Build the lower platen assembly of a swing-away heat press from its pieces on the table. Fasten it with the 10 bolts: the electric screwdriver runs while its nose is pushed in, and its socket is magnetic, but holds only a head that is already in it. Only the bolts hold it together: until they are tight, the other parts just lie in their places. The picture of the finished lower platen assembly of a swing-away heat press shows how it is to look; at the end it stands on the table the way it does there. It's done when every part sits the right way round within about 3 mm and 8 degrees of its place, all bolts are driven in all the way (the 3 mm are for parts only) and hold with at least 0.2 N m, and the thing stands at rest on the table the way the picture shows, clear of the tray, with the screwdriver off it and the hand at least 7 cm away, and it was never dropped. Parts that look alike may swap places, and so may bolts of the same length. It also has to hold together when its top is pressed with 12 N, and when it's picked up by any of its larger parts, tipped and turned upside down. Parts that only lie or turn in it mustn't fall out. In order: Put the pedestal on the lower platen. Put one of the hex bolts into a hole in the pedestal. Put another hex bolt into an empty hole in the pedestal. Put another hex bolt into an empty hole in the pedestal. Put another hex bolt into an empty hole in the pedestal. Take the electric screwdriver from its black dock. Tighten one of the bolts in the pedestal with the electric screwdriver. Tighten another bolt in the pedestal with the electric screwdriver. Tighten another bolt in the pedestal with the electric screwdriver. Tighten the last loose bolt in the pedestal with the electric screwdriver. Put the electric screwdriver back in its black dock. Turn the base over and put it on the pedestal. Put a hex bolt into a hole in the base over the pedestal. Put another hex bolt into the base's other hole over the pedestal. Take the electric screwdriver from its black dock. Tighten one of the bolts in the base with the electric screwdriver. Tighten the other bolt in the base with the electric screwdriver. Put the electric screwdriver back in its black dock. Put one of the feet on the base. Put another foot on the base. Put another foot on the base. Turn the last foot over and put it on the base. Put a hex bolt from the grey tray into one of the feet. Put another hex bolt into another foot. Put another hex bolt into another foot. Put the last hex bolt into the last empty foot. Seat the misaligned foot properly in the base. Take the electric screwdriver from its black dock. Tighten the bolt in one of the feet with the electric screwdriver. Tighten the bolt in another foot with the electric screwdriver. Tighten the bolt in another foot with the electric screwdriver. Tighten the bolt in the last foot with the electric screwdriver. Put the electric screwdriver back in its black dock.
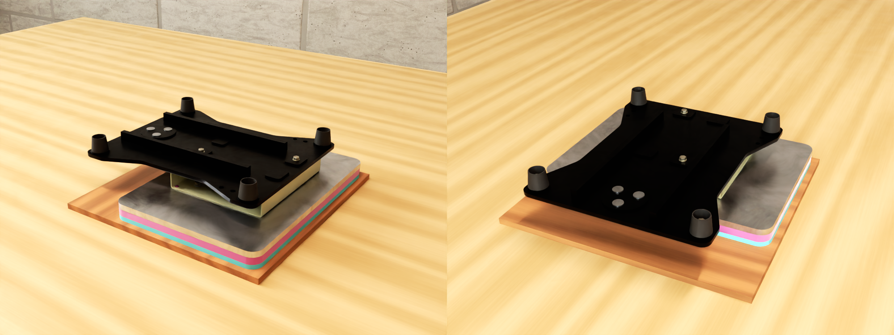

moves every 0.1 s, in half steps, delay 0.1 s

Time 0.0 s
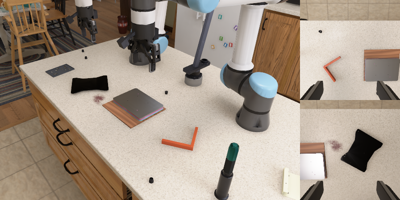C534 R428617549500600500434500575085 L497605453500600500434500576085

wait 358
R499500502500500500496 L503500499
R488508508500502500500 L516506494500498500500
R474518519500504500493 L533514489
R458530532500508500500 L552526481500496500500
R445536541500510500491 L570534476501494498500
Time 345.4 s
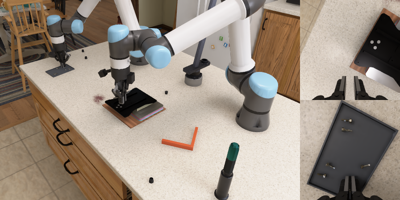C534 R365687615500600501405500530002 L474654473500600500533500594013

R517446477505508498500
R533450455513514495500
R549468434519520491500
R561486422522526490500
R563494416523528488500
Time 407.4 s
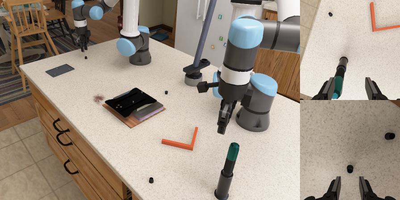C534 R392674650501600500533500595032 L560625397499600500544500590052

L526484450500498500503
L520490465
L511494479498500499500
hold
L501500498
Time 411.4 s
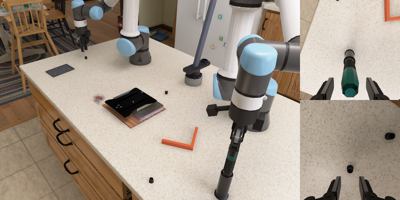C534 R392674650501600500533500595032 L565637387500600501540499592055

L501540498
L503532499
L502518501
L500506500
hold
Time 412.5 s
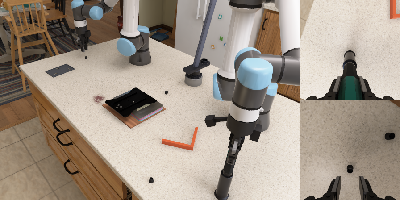C534 R392674650501600500533500595032 L566645387500600500540500592028

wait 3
L500498500
L502482501
L502464501
L500442500
L497428501
L496420500
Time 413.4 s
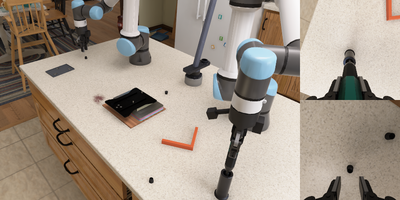C534 R392674650501600500533500595032 L566636387500600500540500592028

L497422501
L498430499
L498438499
L500450500
L501462498
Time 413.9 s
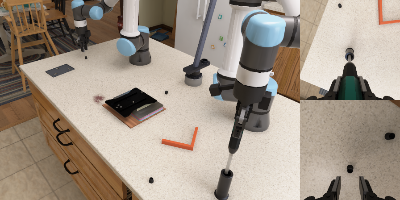C534 R392674650501600500533500595032 L565618387500600500540500592028

L501480498
L501494498
hold
L500498500
hold
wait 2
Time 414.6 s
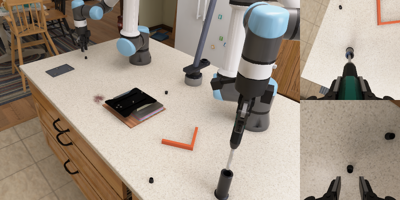C534 R392674650501600500533500595032 L565614387500600500540500592028

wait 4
L498498504
L487498519
L475498537
L461498553
L451498566
L442498577
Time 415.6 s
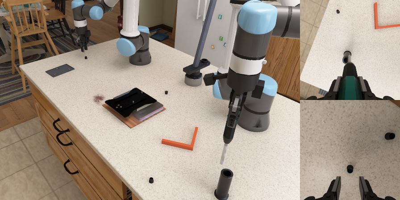C534 R392674650501600500533500595032 L560614394500600500540500592028

L439500585
L441500585
L441500583
L439500585
L437500584
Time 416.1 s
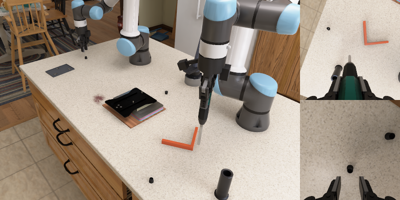C534 R392674650501600500533500595032 L545615417500600500540500592028

L438498586
L439496585
L439496585
L440498583
L437500584
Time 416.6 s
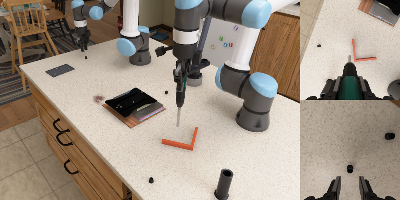C534 R392674650501600500533500595032 L528614441501600500540500592028

L436502586
L436502586
L434502587
L434502587
L436500586
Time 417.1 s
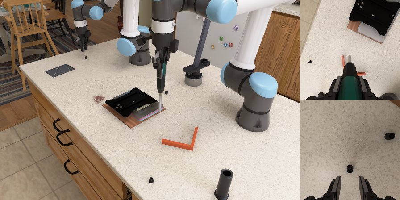C534 R392674650501600500533500595032 L512615464501600500540500592028

L436498586
L437498584
L437498584
L440498583
L441500579
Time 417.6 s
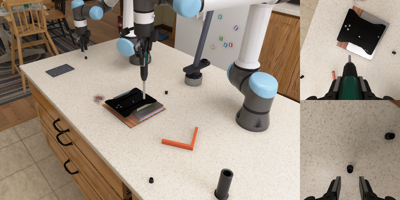C534 R392674650501600500533500595032 L495615488501600500540500592028

L445506570
L459522550
L475536528
L488538512
L497530503
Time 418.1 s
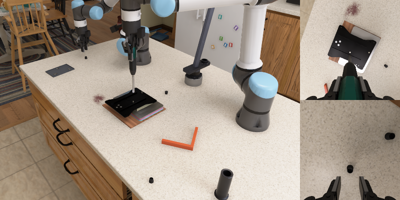C534 R392674650501600500533500595032 L483620504501600500540500592028

L501516498
hold
hold
L500498500
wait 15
L501502498
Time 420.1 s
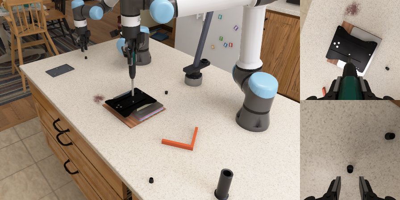C534 R392674650501600500533500595032 L483624505500600500540500592028

L501506498
L501508498
L501508498
L500510500
L500510500
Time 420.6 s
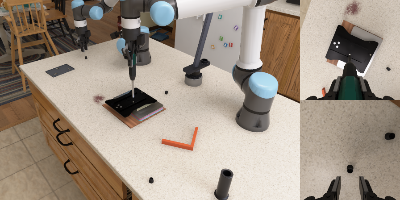C534 R392674650501600500533500595032 L483626504500600500540500592028

L500508500
L500508500
L500510500
L500510500
L500508500
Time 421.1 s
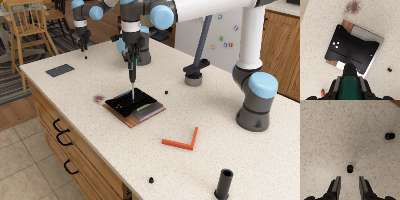C534 R392674650501600500533500595032 L483630504500600500540500592028

L500506500
L500508500
L500508500
L500508500
L500506500
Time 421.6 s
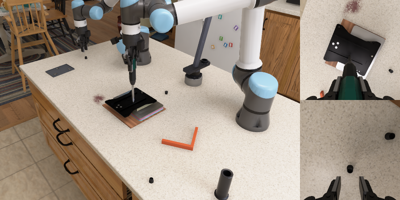C534 R392674650501600500533500595032 L483632504500600500540500592028

L500508500
L500510500
L500510500
L500510500
L500510500
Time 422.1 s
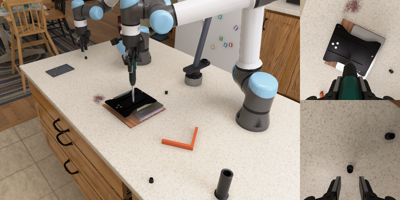C534 R392674650501600500533500595032 L483633504500600500540499592028

L500510500
hold
hold
hold
hold
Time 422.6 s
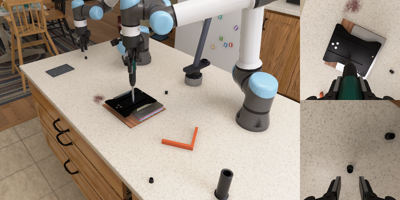C534 R392674650501600500533500595032 L483634504500600500540500592028

L500508500
hold
hold
L500508500
hold
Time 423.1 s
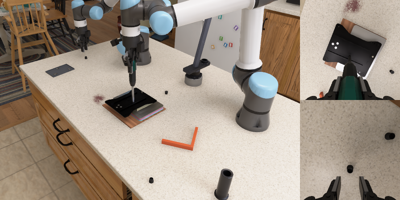C534 R392674650501600500533500595032 L483634504500600500540500592028

hold
L500508500
hold
hold
L500508500
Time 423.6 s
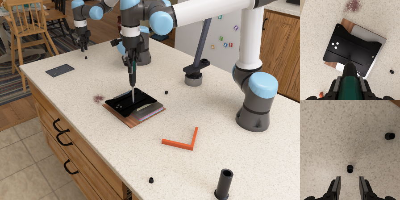C534 R392674650501600500533500595032 L483634504500600500540500592028

hold
hold
L500508500
hold
hold
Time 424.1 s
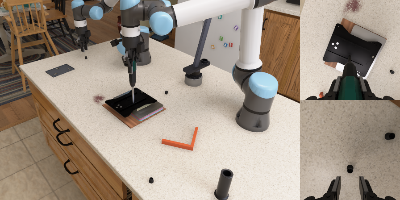C534 R392674650501600500533500595032 L483634504500600500540500592028

L502508501
hold
L500510500
hold
hold
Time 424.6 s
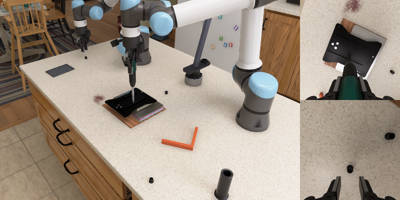C534 R392674650501600500533500595032 L483635504500600500540500592028

hold
hold
hold
hold
hold
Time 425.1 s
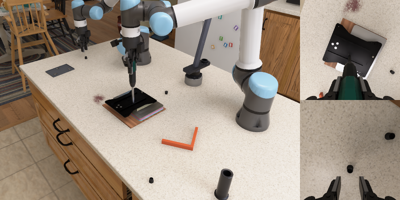C534 R392674650501600500533500595032 L483635504500600500540500592028

L500510500
hold
hold
hold
hold
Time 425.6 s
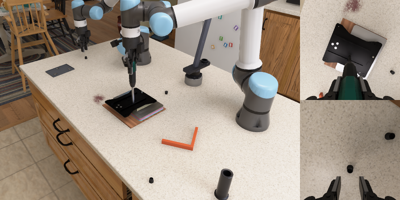C534 R392674650501600500533500595032 L483635504500600500539500592028

hold
hold
hold
hold
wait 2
L502502501
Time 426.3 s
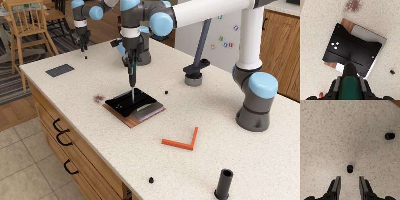C534 R392674650501600500533500595032 L483635504500600500540500592028

L504490502
L504472500
L503456499
L505448513
L516458538
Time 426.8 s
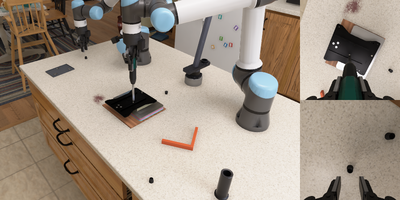C534 R392674650501600500533500595032 L484630504500600500540500592028

L524474559
L531492568
L528500565
L523502556
L517500545
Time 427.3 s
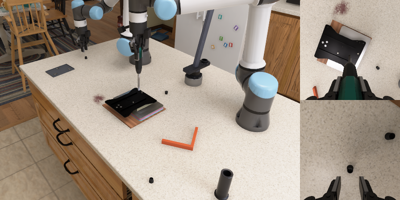C534 R392674650501600500533500595032 L490624519500600500540500592028

L512498532
L509498519
hold
hold
hold
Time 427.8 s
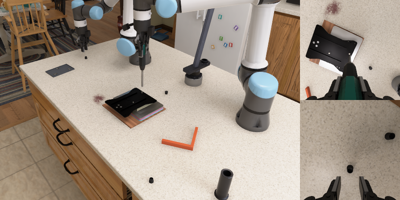C534 R392674650501600500533500595032 L493625526500600500540500592028

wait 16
L500500500
L498504499
L498506499
L498508499
L498508499
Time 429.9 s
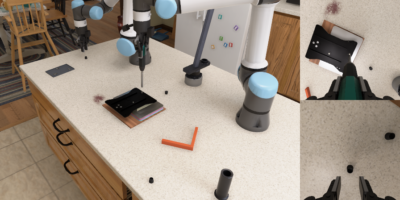C534 R392674650501600500533500595032 L493626526500600500540500592028

L498508499
L500508500
L500508500
L500510500
L500510500
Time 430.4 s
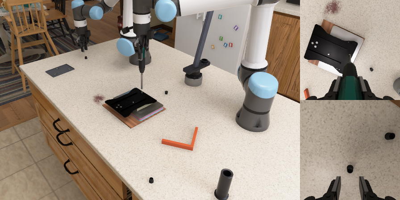C534 R392674650501600500533500595032 L493628526500600500540500592028

L500508500
L500508500
L500508500
L500508500
L500508500
